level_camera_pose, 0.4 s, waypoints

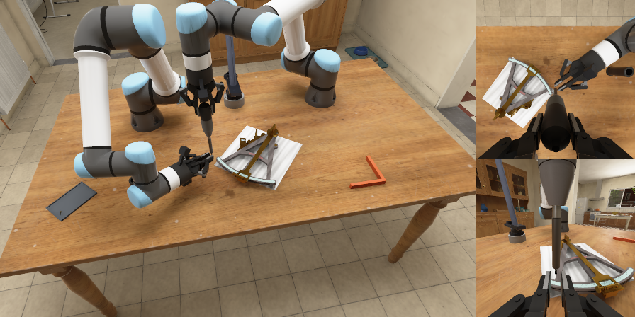R -140 761 735, 65 20 73, 75 -1 -66, 14. L -122 553 754, 1 100 0, -98 1 -18, 37. Camera 1625, -2 72 69, 100 3 0
R465690434565520573575499434014 L469638439501600500402501482037

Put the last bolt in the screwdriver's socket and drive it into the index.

R444686431562542566578471445014 L474636441501600500402501482027
